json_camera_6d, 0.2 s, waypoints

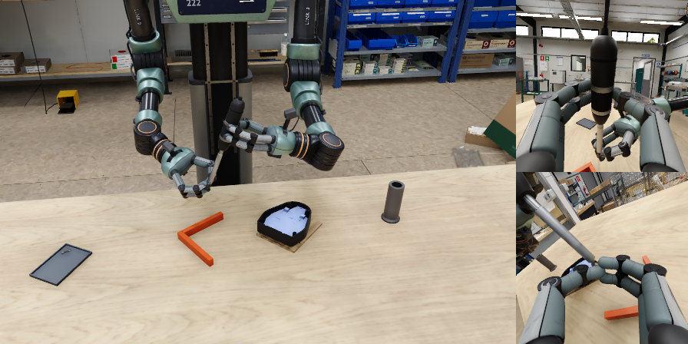R -116 37 1071, 72 54 -43, -68 66 -31, 0, tips 0 -4 129, 12 4 130, -12 3 130. L -59 -95 1001, -94 -20 -29, -15 -52 84, 24, tips 0 21 145, 12 -21 145, -12 -20 146. Base. Camera 720, 0 -85 -52
{"right": {"position": [-0.116, 0.037, 1.071], "rotation": [-0.118, -0.521, -0.845, -0.682, 0.661, -0.312], "gripper": 0.000, "thumb": [0.000, -0.004, 0.129], "index": [0.012, 0.004, 0.130], "middle": [-0.012, 0.003, 0.130]}, "left": {"position": [-0.059, -0.095, 1.001], "rotation": [0.319, -0.831, -0.455, -0.149, -0.518, 0.842], "gripper": 0.024, "thumb": [0.000, 0.021, 0.145], "index": [0.012, -0.021, 0.145], "middle": [-0.012, -0.020, 0.146]}, "base": [0.000, 0.000, 0.000]}

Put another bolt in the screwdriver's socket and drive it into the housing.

{"right": {"position": [-0.114, 0.037, 1.073], "rotation": [-0.189, -0.449, -0.873, -0.663, 0.714, -0.224], "gripper": 0.000, "thumb": [0.000, 0.000, 0.126], "index": [0.012, 0.000, 0.128], "middle": [-0.012, 0.000, 0.128]}, "left": {"position": [-0.060, -0.096, 1.001], "rotation": [0.319, -0.832, -0.454, -0.150, -0.517, 0.842], "gripper": 0.010, "thumb": [0.000, -0.007, 0.133], "index": [0.012, 0.001, 0.136], "middle": [-0.012, 0.002, 0.137]}, "base": [0.000, 0.000, 0.000]}
